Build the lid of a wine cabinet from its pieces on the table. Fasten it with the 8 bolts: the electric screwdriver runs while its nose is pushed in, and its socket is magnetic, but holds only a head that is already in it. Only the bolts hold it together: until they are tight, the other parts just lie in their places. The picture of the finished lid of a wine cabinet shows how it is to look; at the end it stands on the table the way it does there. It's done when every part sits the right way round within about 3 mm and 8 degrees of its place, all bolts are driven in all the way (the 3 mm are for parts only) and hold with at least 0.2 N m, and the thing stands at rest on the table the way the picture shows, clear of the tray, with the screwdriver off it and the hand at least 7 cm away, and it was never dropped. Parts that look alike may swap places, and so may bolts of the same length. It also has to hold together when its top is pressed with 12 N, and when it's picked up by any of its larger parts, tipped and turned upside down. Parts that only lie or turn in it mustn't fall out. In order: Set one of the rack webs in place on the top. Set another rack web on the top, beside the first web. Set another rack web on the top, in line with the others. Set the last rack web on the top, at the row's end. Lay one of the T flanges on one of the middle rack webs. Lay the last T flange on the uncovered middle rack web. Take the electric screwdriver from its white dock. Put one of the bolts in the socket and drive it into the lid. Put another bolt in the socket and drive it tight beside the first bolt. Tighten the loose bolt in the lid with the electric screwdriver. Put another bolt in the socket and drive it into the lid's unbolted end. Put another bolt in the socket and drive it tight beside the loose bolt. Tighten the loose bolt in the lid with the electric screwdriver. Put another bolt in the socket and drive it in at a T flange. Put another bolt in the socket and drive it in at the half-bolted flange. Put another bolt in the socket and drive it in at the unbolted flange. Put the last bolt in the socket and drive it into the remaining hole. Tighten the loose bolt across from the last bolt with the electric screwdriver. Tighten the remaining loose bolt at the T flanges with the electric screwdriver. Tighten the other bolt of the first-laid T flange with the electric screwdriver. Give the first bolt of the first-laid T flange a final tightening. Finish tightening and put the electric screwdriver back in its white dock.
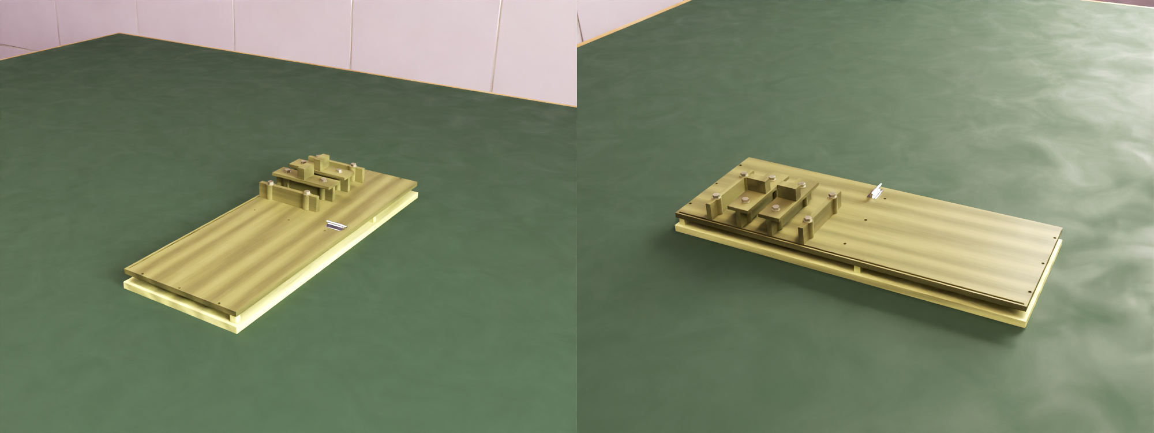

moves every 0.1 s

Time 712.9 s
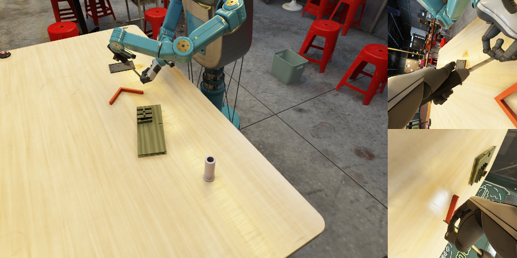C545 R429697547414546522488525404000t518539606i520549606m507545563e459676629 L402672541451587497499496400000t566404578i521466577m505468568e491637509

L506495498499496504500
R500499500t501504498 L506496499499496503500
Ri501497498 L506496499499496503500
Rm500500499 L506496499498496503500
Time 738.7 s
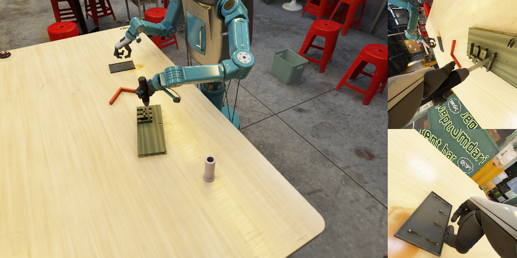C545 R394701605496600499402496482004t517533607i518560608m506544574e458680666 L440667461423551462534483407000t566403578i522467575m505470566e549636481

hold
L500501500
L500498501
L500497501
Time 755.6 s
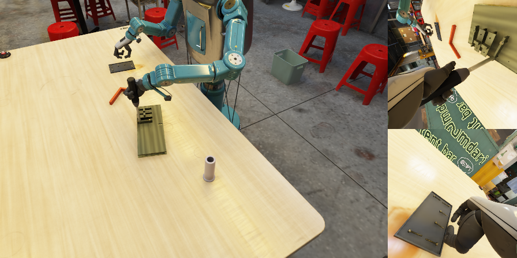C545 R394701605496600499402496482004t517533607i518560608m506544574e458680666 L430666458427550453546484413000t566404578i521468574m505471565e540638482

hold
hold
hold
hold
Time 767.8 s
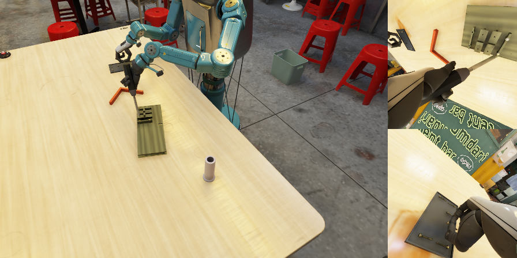C545 R395705600497600499401497485000t518539606i519551608m507545563e463683659 L422664478435532431538435434000t566404578i521468574m505471565e530636483

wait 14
Rt501504499
R500499500 L500498500
R500494500498499499500 L500494500
R500488500496498498500 L501488500
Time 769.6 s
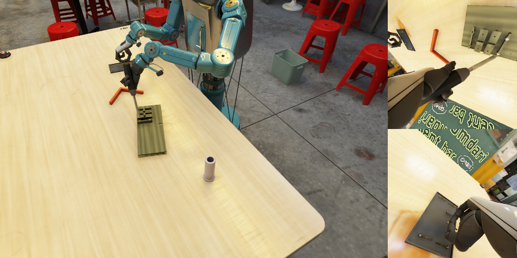C545 R395704600498600498401497485000t518540606i519552608m507545563e463683659 L422663478435532431538435434000t566404578i521468574m505471565e530636483

R500486499493496496500 L501481498503497501500
R501487497490495494500i501495497 L501476496506494503500
R501490496489495493500 L500476498509491505500
R500492494489495493500 L498478503510490506500
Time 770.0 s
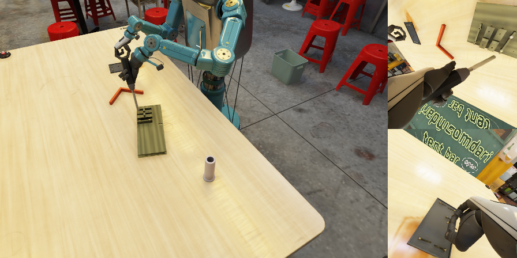C545 R396699599506599486402503479000t518540607i520552608m507545563e461682660 L423654477439535429546442432000t566404578i521468574m505471565e530633482

R500494493489494493500t500503498 L498482508510490506500
R501496492488494493500 L498484511510490506500
R502497491489495493500 L499487514510490506500
R502498490489495493500 L499489517510490506500
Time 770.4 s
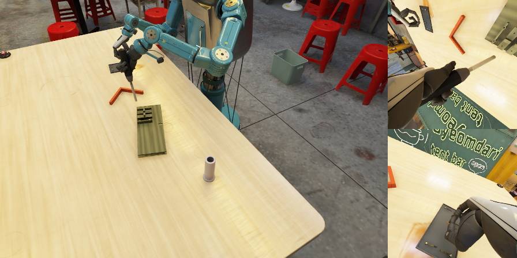C545 R397697595517594472405508470000t518539606i520551608m507545563e460682659 L422648481446540426560457433000t566404578i521468574m505471565e527634483

R501499490489494493500 L498491518510490507500
R502500490488494493500 L498492520510491507500
R502500489488495494500 L499494521511491506500
R502501489489495494500 L499495522511490506500
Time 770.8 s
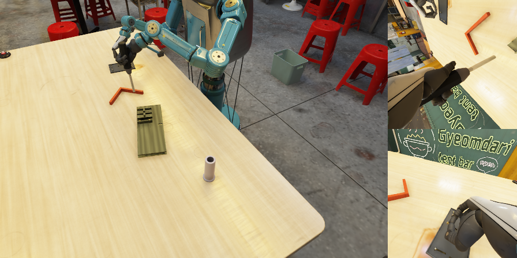C545 R398696590529586459409512461000t518539606i520551608m507545563e460682658 L422645489452545425573473437000t566404578i521468574m505471565e524637485

R502501489489495493500e495498502 L499497523510490506500
R502502489489495493500e492497508 L499498523510490506500
R503502489489495493500 L500500524510490506500
R503502488489494493500 L500501524510490506500
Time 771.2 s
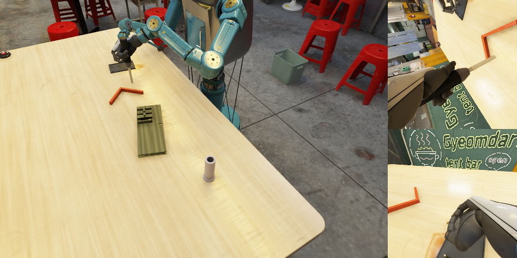C545 R400696585541576449414514452000t518539606i520551608m507545563e458681660 L422645498458552426583489445000t567404578i521468574m505471565e519642489

R503502487488494493500 L501503524510490506500
R503503487489495494500 L501505525511490507500
R504503486489495494500e496498496 L502507527511490507500
R504503485489495493500e492496499 L502508527510491506500
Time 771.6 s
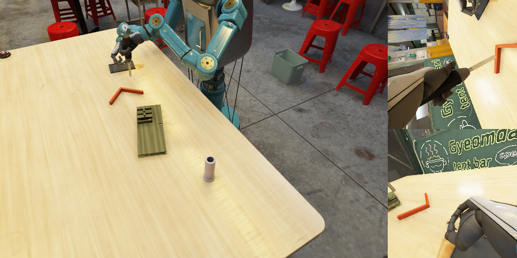C545 R401697579552562441419513443000t518539606i520551608m507545563e456680657 L422647509463559428590505458000t567404578i521468574m505471565e514649495

R503504486489495493500 L501509527510491506500
R503504486489494493500e492496494 L501510527510490506500
R504503484489494494500e490495494 L502512526510490506500
R503503484489495494500 L503514526510490506500
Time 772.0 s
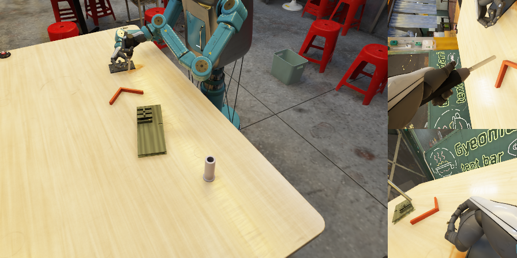C545 R403698572563547438426512434000t518539606i520551608m507545563e453678655 L423652520467566432594518472000t567404578i521468574m505471565e510656504

R504503484489495493500e491495488 L503516524510490506500
R505504483489495493500e489494488 L503517521510491506500
R504503483489495493500t501503499 L502519517509492506500
R504502483490495494500 L502519513508493505500
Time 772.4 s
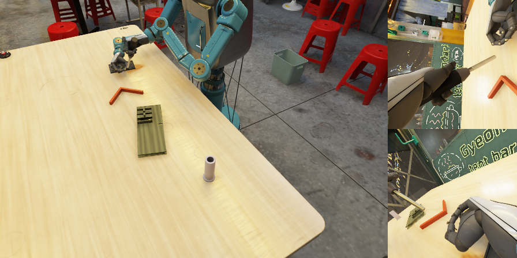C545 R405699565571530437432508427000t518539606i520551608m507545563e448676649 L424660529470572437595530488000t567404578i521468574m505471565e510663512

R504501485492496495500 L500516509505495503500
R503500488494497496500 L498512507503497501500
R502500493 L496510506
L495508505
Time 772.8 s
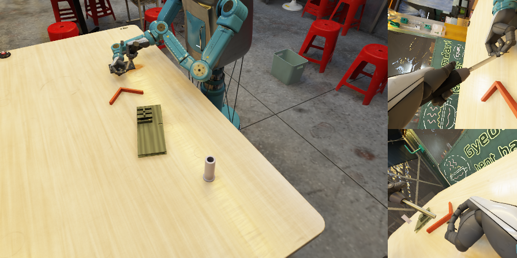C545 R407698560576520438436505424000t518539606i520551608m507545563e446673643 L423666532471574439594533495000t567404578i521468574m505471565e511667517

R501500500500500500500 L496506504
L498503503
L499501502
L500500501
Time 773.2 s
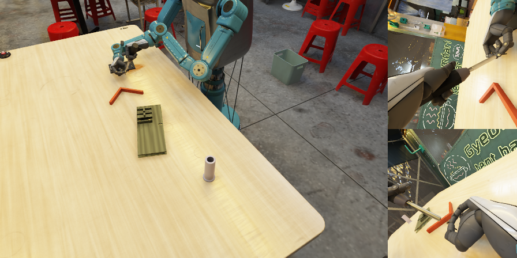C545 R407698560576520438436504423000t518539606i520551608m507545563e446673643 L422668533471574439594533495000t567404578i521468574m505471565e511667518

hold
hold
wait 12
R500499500
R503495498
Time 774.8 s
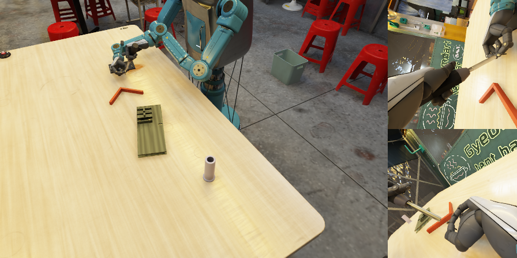C545 R407698560576520438436505424000t518539606i520551608m507545563e446673643 L422668533471574439594533494000t567404578i521468574m505471565e511667518

R505491497
R505491497
R503492498
R502495499
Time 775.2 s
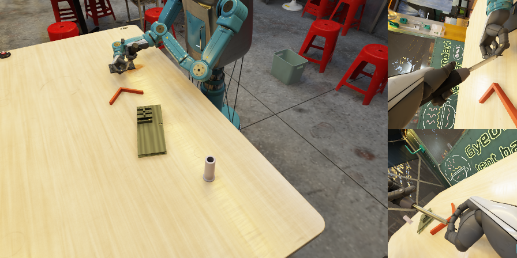C545 R408695559576520438436505424000t518539606i520551608m507545563e448675644 L422668533471574439594533494000t567404578i521468574m505471565e511667518

R501496499
R501496499
R501496499
R501496499
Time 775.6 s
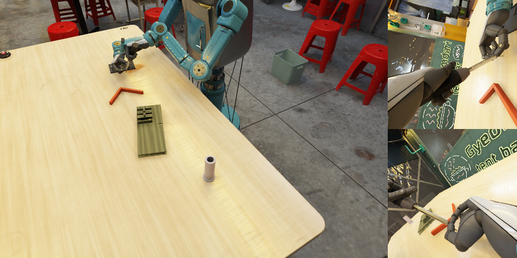C545 R409694559576520438436505424000t518539607i520551608m507545563e448675644 L422667533470574440594533494000t567404578i521468574m504471565e511667518

L500501500500500500500
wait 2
R501499500 L500501501
hold
R500499499
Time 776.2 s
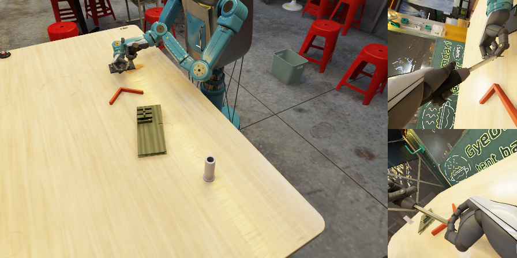C545 R409693559576520438436505424000t518539607i520551608m507545563e448675644 L422667533470574440594534494000t567404578i521468574m504471565e511668518

R500499499
hold
hold
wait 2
Re502501496
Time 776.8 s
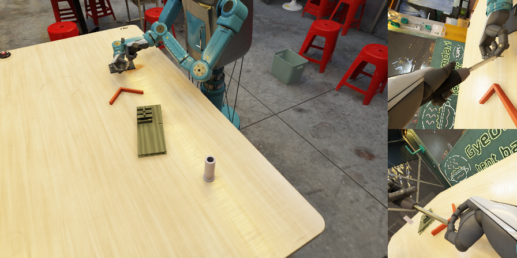C545 R409694559576520438436505424000t518539607i520551608m507545563e448675644 L422667533470574440594534494000t567404578i521468574m504471565e511668518

hold
L499500500499501500500
L498500500499502500500
R500500500i500497497 L496499501498503499500
